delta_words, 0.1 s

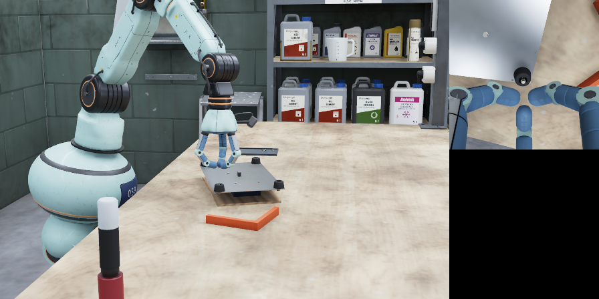R -18 384 1558, -2 100 -9, -17 -9 -98, 12, tips 0 -14 133, 12 7 133, -12 7 132. Base. Camera 1244, 0 21 98, 100 1 0

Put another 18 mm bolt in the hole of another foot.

R up 6 away 1 tipaway 4 tipright 1 open 1t500500500i499500500m500500500 B500500500
